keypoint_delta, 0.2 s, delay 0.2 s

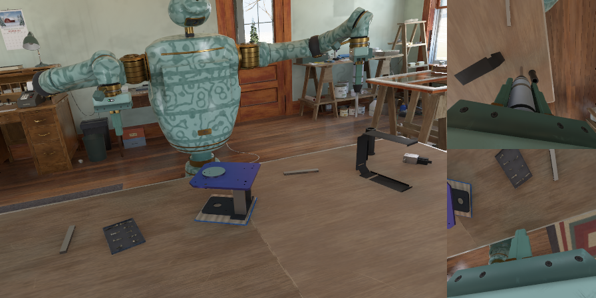R -366 264 985, 0 100 0, -99 0 -15, 0. L 487 207 1202, 1 100 -1, 21 0 98, 36. Base. Camera 537, -3 34 94, 100 9 0

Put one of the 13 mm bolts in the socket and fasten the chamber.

R500500500500500500500500500 L420479441476501492518501511 B500500500
